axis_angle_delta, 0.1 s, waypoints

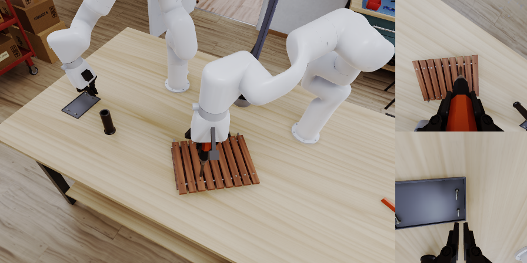R 347 -614 60, -11 22 -97, -99 9 13, 8. L 520 8 266, -1 -1 -100, 51 -86 0, 30. Camera 958 134 887, -59 -21 -78, -42 90 8

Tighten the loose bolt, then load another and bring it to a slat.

right position: 0.0 0.0 0.0; gripper: 0.9
left position: 0.0 0.0 -0.3; gripper: 0.0
